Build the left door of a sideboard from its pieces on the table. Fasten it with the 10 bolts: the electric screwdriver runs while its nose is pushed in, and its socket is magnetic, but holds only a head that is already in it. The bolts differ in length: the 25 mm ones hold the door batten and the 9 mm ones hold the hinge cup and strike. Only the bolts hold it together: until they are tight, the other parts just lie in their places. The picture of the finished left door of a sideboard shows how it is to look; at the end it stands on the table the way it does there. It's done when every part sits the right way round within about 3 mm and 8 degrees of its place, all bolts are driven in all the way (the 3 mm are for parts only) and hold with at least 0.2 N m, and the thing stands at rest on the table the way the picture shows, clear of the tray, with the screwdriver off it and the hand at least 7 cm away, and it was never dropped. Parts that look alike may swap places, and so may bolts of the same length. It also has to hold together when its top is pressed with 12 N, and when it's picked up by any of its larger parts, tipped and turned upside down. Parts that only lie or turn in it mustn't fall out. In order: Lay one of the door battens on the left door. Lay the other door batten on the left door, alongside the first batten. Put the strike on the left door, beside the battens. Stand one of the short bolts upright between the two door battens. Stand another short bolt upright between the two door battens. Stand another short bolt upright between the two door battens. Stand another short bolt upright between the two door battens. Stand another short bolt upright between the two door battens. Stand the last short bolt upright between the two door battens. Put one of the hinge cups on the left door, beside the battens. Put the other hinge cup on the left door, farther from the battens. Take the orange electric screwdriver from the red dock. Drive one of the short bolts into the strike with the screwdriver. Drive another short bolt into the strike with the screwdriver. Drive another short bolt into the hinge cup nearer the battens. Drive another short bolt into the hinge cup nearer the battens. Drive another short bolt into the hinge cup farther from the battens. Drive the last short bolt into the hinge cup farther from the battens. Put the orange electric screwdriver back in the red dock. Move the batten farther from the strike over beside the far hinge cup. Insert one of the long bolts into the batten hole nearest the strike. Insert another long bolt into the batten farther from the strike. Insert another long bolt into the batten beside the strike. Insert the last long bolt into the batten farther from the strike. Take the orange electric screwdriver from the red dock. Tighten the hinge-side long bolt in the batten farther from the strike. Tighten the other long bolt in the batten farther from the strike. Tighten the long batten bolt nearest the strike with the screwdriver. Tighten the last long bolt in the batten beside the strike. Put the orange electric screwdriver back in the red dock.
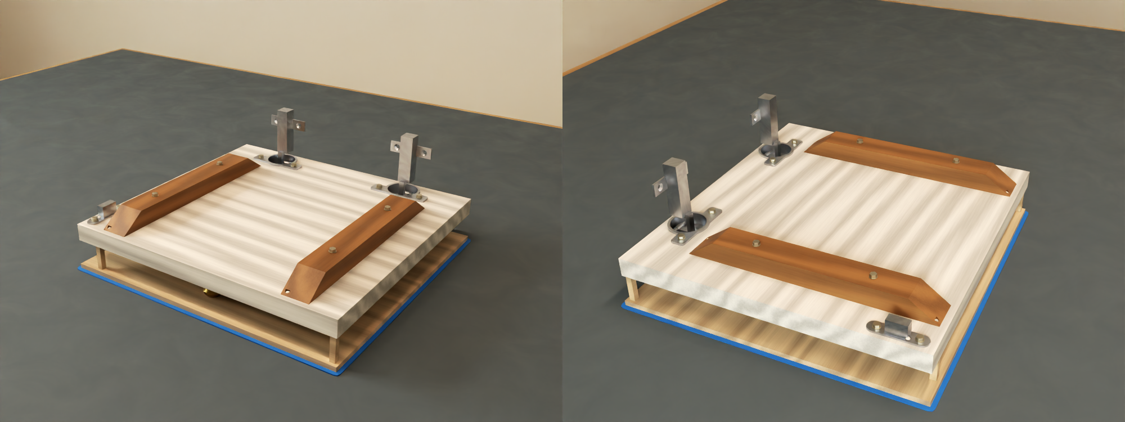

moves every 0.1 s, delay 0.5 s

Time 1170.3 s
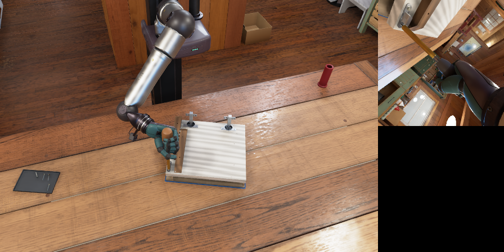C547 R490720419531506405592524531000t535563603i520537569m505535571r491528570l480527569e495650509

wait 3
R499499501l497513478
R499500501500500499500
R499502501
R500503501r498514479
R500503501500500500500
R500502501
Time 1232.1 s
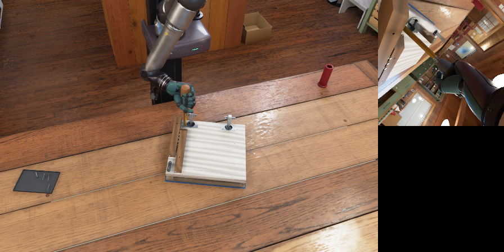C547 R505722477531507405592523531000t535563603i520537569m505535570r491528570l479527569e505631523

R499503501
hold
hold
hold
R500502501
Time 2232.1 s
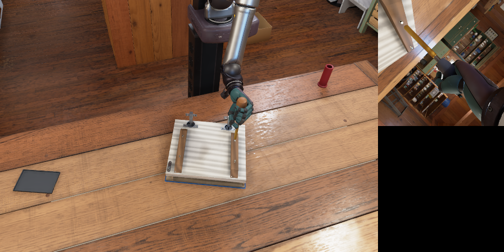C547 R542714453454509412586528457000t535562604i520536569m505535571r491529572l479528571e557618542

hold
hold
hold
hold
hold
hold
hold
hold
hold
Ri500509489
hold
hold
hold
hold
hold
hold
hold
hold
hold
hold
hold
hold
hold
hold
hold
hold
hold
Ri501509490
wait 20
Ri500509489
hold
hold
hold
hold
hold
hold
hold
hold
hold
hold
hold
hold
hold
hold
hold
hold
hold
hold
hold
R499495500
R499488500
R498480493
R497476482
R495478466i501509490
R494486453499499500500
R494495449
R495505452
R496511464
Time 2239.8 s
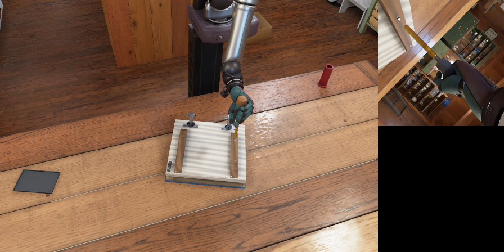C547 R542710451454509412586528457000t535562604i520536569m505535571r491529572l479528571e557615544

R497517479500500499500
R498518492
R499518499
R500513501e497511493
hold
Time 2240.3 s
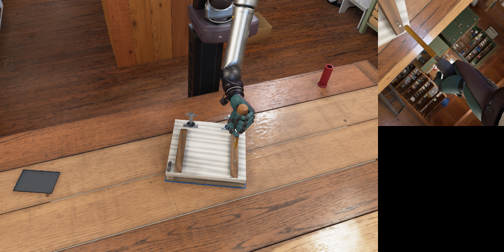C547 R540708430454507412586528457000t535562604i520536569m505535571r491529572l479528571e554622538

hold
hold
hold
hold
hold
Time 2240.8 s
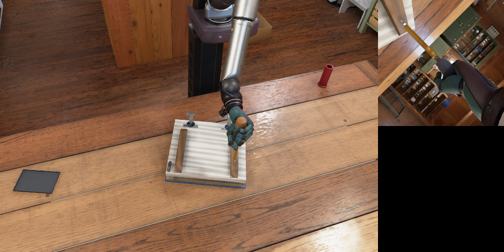C547 R540715427454507412586527457000t535562604i520536569m505535571r491529572l479528571e554628534

hold
hold
hold
Ri500509489
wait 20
Ri501509490
hold
hold
hold
hold
hold
hold
hold
hold
Rm497509482
hold
hold
Rr499512474
hold
hold
Ri500509490
Rm498509481
hold
hold
hold
Rr498512474
hold
Ri500509489l499511473
hold
hold
hold
hold
hold
hold
hold
Ri501509489
Rl499511474
hold
hold
hold
hold
hold
hold
hold
hold
hold
hold
hold
hold
hold
hold
Ri500509490
Rl498511474
hold
hold
hold
R500499500
R501499499
hold
R501499500
hold
hold
Ri501509490l499511474
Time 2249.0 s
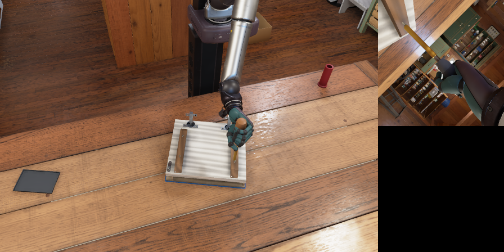C547 R540715427454507412586527457000t535562604i520536570m505535571r491529572l479527571e554628534

hold
hold
hold
hold
hold
hold
hold
hold
hold
hold
hold
hold
hold
hold
hold
hold
Rm498509480
hold
hold
Ri500509489
hold
hold
hold
hold
hold
hold
hold
hold
hold
hold
hold
hold
Ri501509490
hold
hold
hold
Rt499503498
hold
hold
hold
hold
hold
hold
hold
hold
hold
hold
Rm498509481
hold
hold
hold
hold
hold
hold
hold
hold
Ri500509489
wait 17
Ri501509490
hold
hold
R500499501
hold
hold
R500500500m497509480
hold
R500501501500500500500
R500502501
R500503501499500500500
R499504501
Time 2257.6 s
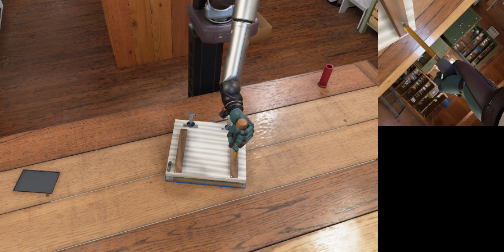C547 R540715427454507412586527457000t535562603i520536569m505535571r491529572l479528571e554628533

R499505501
R499505501
hold
hold
R499504502
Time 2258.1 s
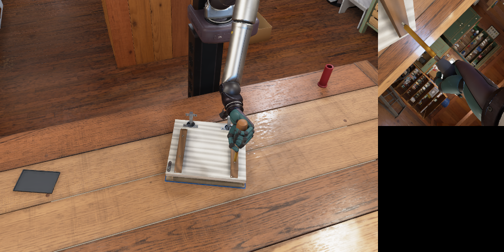C547 R540716427454506411586527457000t535562603i520536569m505535571r491529572l479528571e554629533

hold
hold
Rm498509481
hold
R499503501
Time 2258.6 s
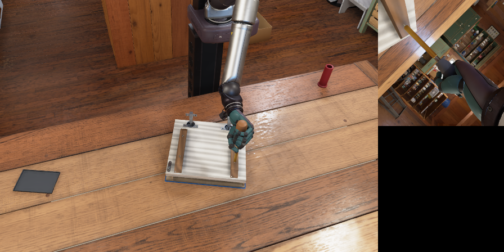C547 R540717427454507411586527457000t535562603i520536569m505535571r491529572l479528571e554630533

hold
hold
R500503502
hold
R499503501
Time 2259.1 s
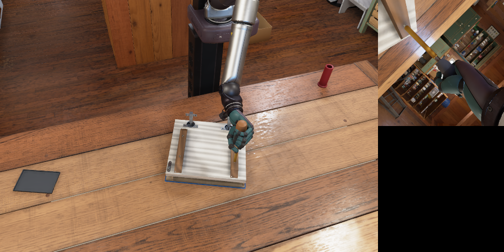C547 R540717427454507411586527457000t535562603i520536569m505535571r491529572l479528571e554630532

R499503501l498510474
hold
R499503502
Ri500509489r499512474
R499503502l499511474
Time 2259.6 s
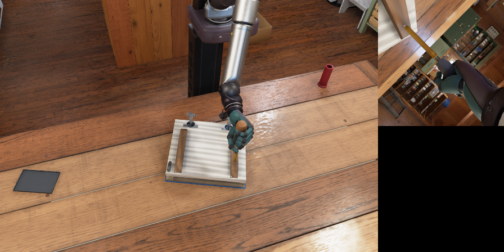C547 R540717427454507411586527457000t535562603i520536569m505535571r491529572l479528571e554630532

R499504501
hold
hold
R499504502
hold
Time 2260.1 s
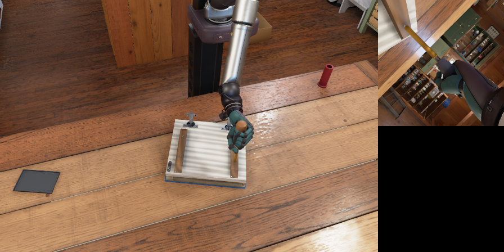C547 R540717427454507411586527457000t535562603i520536569m505535571r491529572l478527571e554630532

hold
hold
hold
R499504502
hold
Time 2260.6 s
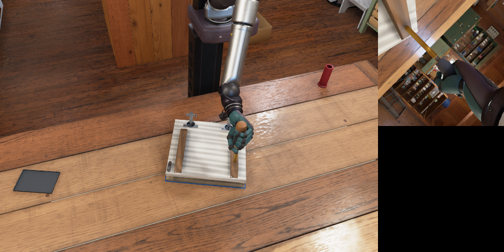C547 R540718427454507411586527457000t535562603i520536569m505535571r491529572l479527571e554631532

R499504502499500501500
hold
R499504501i501509490
hold
R499504501
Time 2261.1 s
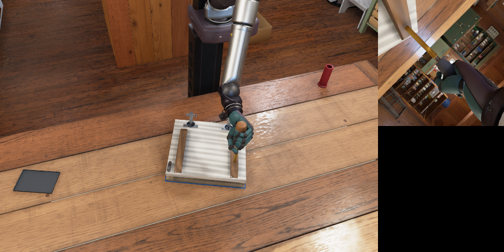C547 R540718427454507411586527457000t535562603i520536569m505535571r491529572l479527571e554631532

hold
Rr498512474
hold
hold
hold
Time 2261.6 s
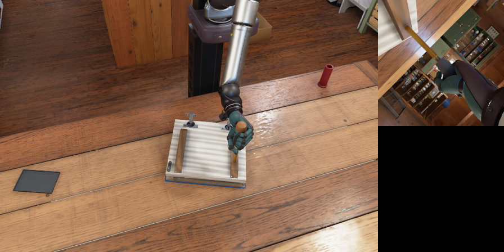C547 R540718427454507411586527458000t535562603i520536569m505535571r491529571l479527571e554631532

hold
Rl499511474
hold
hold
Rm499509481
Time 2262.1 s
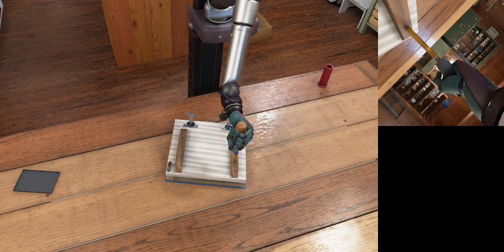C547 R540718427454507411586527458000t535562603i520536569m505535571r491529572l479527571e554631532

hold
hold
hold
Rm498509481
hold
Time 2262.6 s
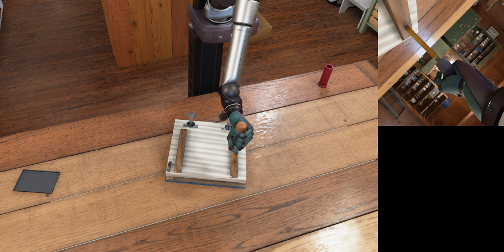C547 R540718427454507411586527458000t535562603i520536569m506535571r491529571l479527571e554631532

hold
hold
hold
hold
hold
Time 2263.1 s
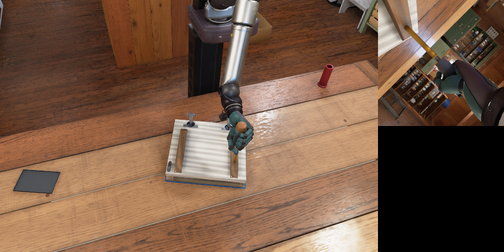C547 R540718427455507411587527458000t535562603i520536570m506535571r491529571l479527571e554631532

hold
R499500502
R499498502
R499498502500500500500
R499498501m497509481
R499496501
R499494501
R500491502i500509489
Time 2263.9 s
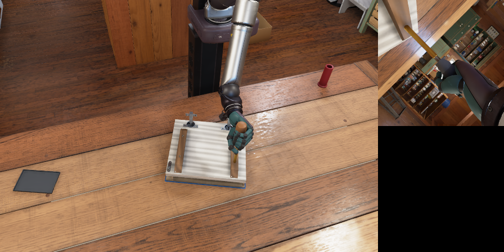C547 R540718427454507411586527458000t535562603i520536570m506535571r491529572l479527571e554631532

R500489501
R500489501
R500491501
R500493501
hold
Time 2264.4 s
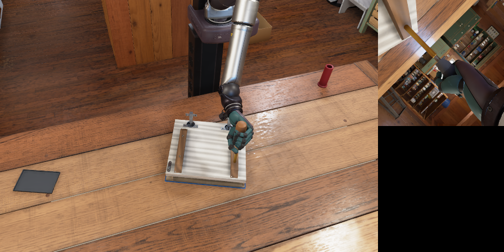C547 R540716427454507411586527457000t535562603i520536570m505535571r491529572l479527571e554630533

hold
hold
Ri501509489
hold
hold
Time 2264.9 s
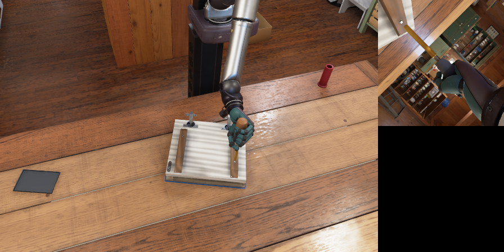C547 R540714427454507411586527458000t535562603i520536570m505535571r491529572l479527571e554628534

hold
hold
Rm498509481
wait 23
Ri500509489
hold
hold
hold
hold
hold
hold
hold
hold
hold
Ri501509489
hold
hold
Rr499513474
hold
hold
hold
hold
hold
hold
hold
hold
hold
Rr498512474
hold
hold
hold
hold
hold
hold
hold
hold
hold
hold
hold
Ri500509489
hold
hold
hold
hold
hold
hold
hold
hold
hold
hold
Ri501509489
hold
hold
hold
hold
Rr498512474
hold
hold
hold
hold
hold
hold
hold
hold
hold
hold
hold
hold
hold
hold
hold
hold
hold
hold
hold
hold
hold
hold
Rm497509481
hold
hold
hold
Rl498511474
hold
hold
Ri500509489
hold
Rm498509481
hold
Rl499511474
hold
hold
hold
hold
hold
hold
hold
hold
Ri501509489
hold
hold
hold
hold
hold
hold
hold
Rr499513474
hold
hold
hold
hold
hold
hold
hold
hold
hold
hold
Rr498512474
hold
Rl499511474
hold
hold
R499496501
R499489501
R495479501
R487470502
R473468504
R457472505
R444480506
R439489507501500499500
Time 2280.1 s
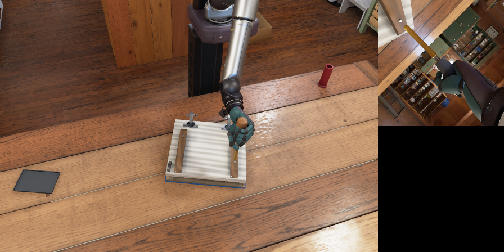C547 R540712427454506411586527458000t535562603i520536569m505535571r491529571l479527571e554626535

R438494507e463499499
R438498508
R438501509
R439506510
R445511509
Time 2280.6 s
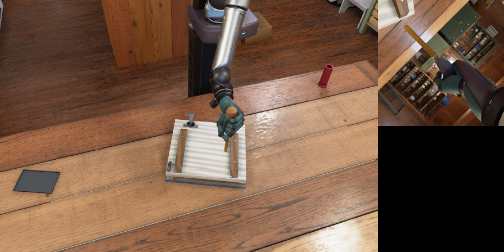C547 R525701428454507411586527457000t535562603i520536569m505535571r491529571l479527571e543619538

R455519508
R468523506
R482524504
R492521502
R498518502
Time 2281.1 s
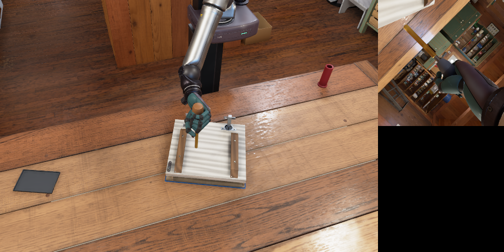C547 R498702431454507411586527458000t535562603i520536569m505535571r491529571l479527571e529621537

R501513502
hold
R501502501
hold
hold
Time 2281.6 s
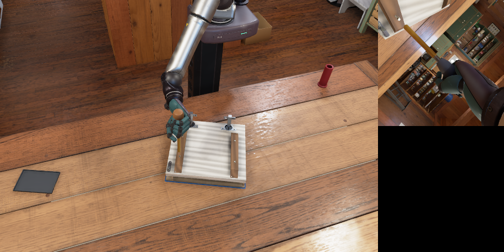C547 R487711432454507411586527458000t535562603i520536569m505535571r491529571l479527571e523629532

hold
hold
hold
hold
hold
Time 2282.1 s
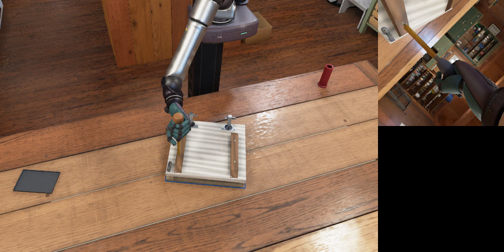C547 R487715432454507411586527458000t535562603i520536569m506535571r491529571l479527571e523631532

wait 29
Rl498511474
hold
Rm499509481
hold
Rl499511474
Rm498509481
hold
hold
hold
hold
hold
Rr498513475
Ri500509490
hold
hold
Rm497509481
hold
hold
hold
hold
hold
Ri501509489
Rm498509481
hold
hold
hold
hold
hold
hold
hold
hold
hold
hold
hold
hold
hold
hold
hold
hold
hold
hold
Rl500511474
hold
hold
hold
Rl499511474
R501499501
R502500500
R503500499
R502500499
hold
hold
hold
Rl498511474
hold
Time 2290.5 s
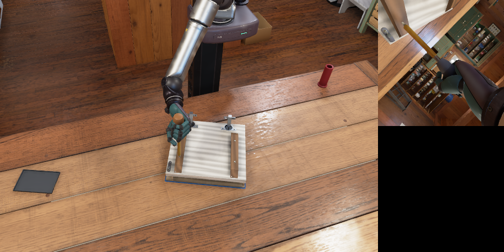C547 R488715432454507411586527458000t535563603i520536570m505535571r491529571l479527571e523631531

hold
hold
hold
Rl499511474
hold
hold
hold
hold
hold
hold
hold
hold
hold
hold
Rm499509481
hold
hold
Rm498509481
hold
hold
hold
hold
hold
hold
hold
hold
hold
hold
hold
Rm497509481
hold
Ri500509488
hold
hold
hold
Rm498509481
Ri501509489
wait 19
Rr499513474
hold
hold
hold
hold
Rl500511474
hold
hold
hold
Rl499511474
Rr498513475
hold
hold
hold
hold
Rl498511474
hold
hold
hold
hold
hold
hold
Rl499511474
Rr498513474
hold
hold
hold
hold
hold
R501499501
hold
Ri501509490
R501499501
R501500501
R500501501
R500501501500500500500
R500502501499500500500
R500503501
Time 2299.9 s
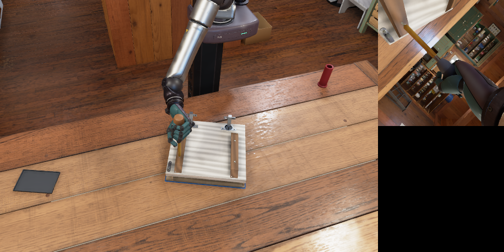C547 R488715432454507411586527458000t535563603i520536570m505535571r491529571l479527571e523632531

R501506502
hold
hold
R500504501i500509489
R500504501
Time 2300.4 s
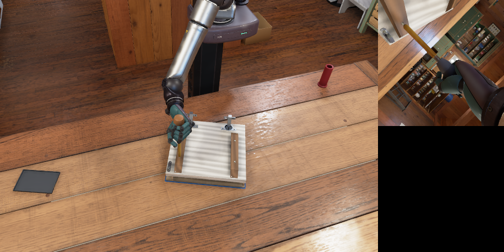C547 R488716431454507411586527457000t535563603i520536570m505535571r491529571l479527571e523633531

R501504502
hold
hold
hold
hold
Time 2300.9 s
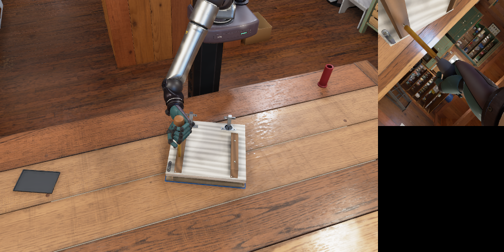C547 R488717431454507411587527458000t535563603i520536570m505535571r491529571l479527571e523633531

hold
R500504502
hold
hold
Ri501509489
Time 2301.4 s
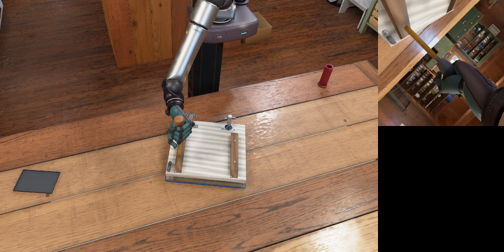C547 R488717431454507411586527458000t535563603i520536570m505535571r491529571l479527571e523633531

R501503501
hold
hold
R501504501
hold
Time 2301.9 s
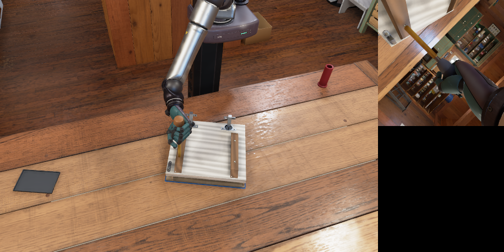C547 R488717431454507411587527458000t535563603i520536570m505535571r491529571l479527571e523633530

hold
hold
hold
R501504502
hold
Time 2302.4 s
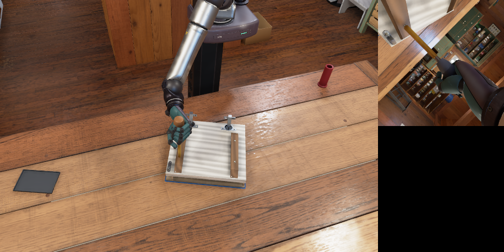C547 R488717431454507411587527458000t535563603i520536570m505535571r491529571l479527571e523634530

R500504502
hold
hold
R501504502
hold
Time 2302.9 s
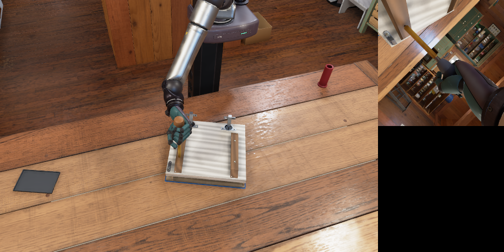C547 R488718431454507411587527458000t535563603i520536570m505535571r491529571l479527571e523634530

R501504502
hold
hold
hold
hold
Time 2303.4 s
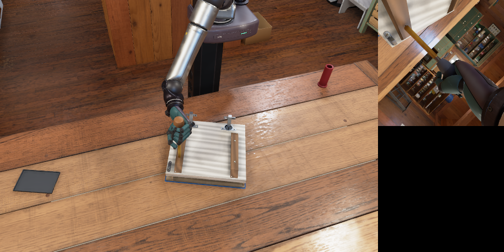C547 R488718431454507411587527458000t535563603i520536570m505535571r491529571l479527571e523634530

Rl500511474
hold
hold
hold
hold
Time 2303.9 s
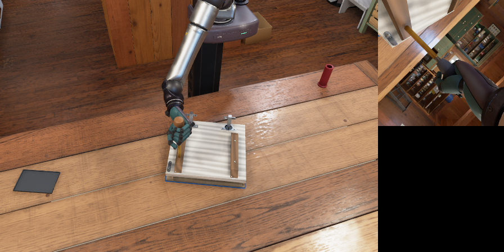C547 R488718431454507411587527458000t535563603i520536570m505535571r491529571l479527571e523634530

hold
Rl499511474
hold
hold
hold
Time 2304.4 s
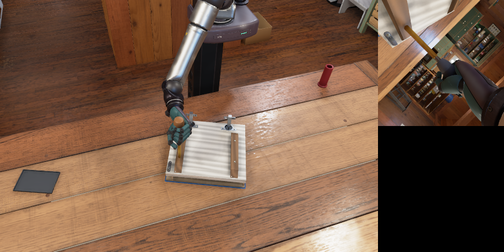C547 R488718431454507411587527458000t535563603i520536570m505535571r491529571l479527571e523634530

hold
hold
hold
hold
R500503501499501500500l499511474
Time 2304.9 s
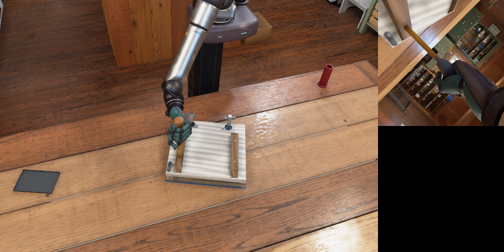C547 R488718431454507411587527458000t535563603i520536570m505535571r491529571l479527571e523634530

hold
Rl498511474
hold
Rm499509481
hold
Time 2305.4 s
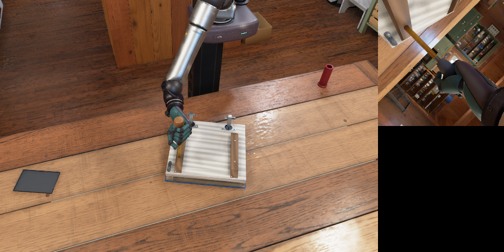C547 R488718431455507411587527458000t535563603i520536570m505535571r491529571l479527571e523634530

Rl499511474
R501501502
R501499502
R501498502500500500500
R501498502
R501498502m498509481
R501496502
R501494502
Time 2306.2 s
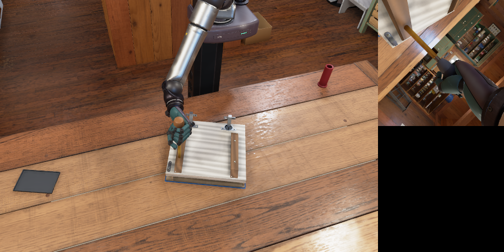C547 R488718431454507411587527458000t535563603i520536570m506535571r491529571l479527571e523634530

R501491502
R500488502
R500488502
R500491501
R500494501501500499500
hold
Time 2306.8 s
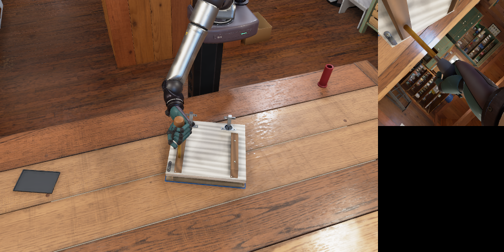C547 R488717432454506411586527458000t535563603i520536570m506535571r491529571l479527571e523633531

Rl499511474
Rm497509482
hold
hold
hold
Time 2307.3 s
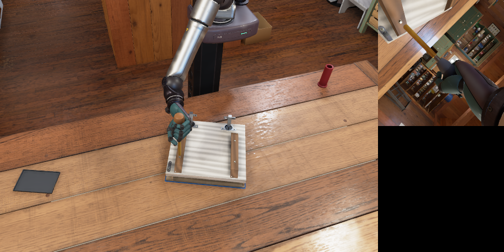C547 R488714432454507411587527458000t535563603i520536570m506535571r491529571l479527571e523631532

hold
hold
hold
hold
hold
hold
hold
Rm498509481
hold
hold
hold
hold
hold
hold
hold
hold
hold
hold
hold
hold
hold
hold
hold
Rr499513475
hold
hold
hold
hold
hold
hold
hold
hold
hold
Rr498513474
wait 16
Rm499509482
hold
hold
hold
hold
Rm498509482r498513475
hold
hold
hold
hold
hold
hold
hold
hold
hold
Rm497509482
hold
hold
hold
hold
hold
R501494501
R501486501
R502479509
R504475522
R505479539m498509481e503470520
R505487553501500500500
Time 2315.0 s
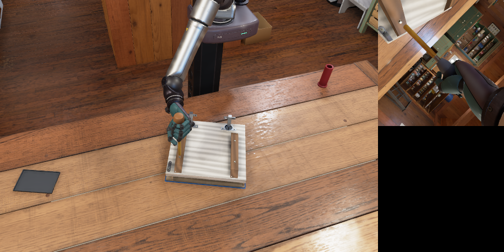C547 R488713432454507411587527458000t535563603i520536570m505535571r491529571l479527571e523631532

R504498556
R504506552
R504513538
R503517522
R502519510
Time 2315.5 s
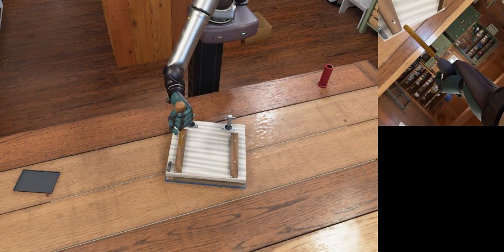C547 R489706445454508411587527458000t535563603i520536570m505535571r491529571l479527571e525620538

R501518504
R501512502
hold
hold
hold
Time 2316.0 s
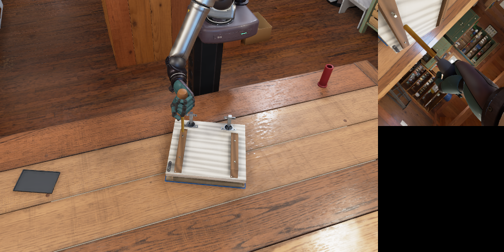C547 R490712457454508411587527458000t535563603i520536570m505535571r491529571l479527571e524619540

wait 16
Rm499509481
Rl500511474
hold
hold
hold
Rl499511474
Rm498509482
hold
